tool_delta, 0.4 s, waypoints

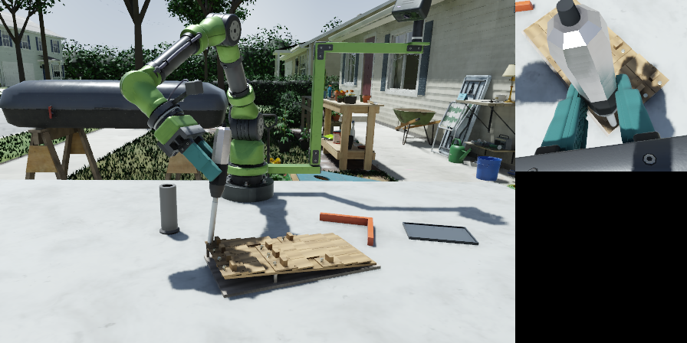R -77 171 703, 69 69 -20, -22 -6 -97, 30. Camera 359, 0 24 97, 100 -1 0

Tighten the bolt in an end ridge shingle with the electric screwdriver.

R490506495503508503471
